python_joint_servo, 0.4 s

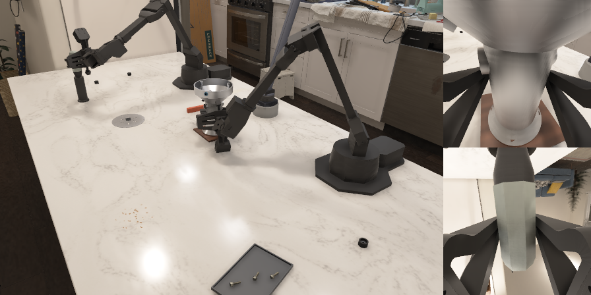R joints 14 31 86 -79 80 -65, 580 -540 171, 31 -92 -24, 95 32 0, 34. L joints 42 29 118 106 71 -148, 262 36 84, -32 -94 -13, -95 32 -1, 61. Camera 831 974 565, -47 -73 -49, -84 54 0
right.servo_j([0.252, 0.535, 1.503, -1.381, 1.401, -1.130])
right.gripper.move(0.034)
left.servo_j([0.739, 0.505, 2.059, 1.851, 1.238, -2.591])
left.gripper.move(0.061)

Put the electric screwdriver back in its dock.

right.servo_j([0.252, 0.535, 1.518, -1.394, 1.389, -1.117])
right.gripper.move(0.030)
left.gripper.move(0.057)
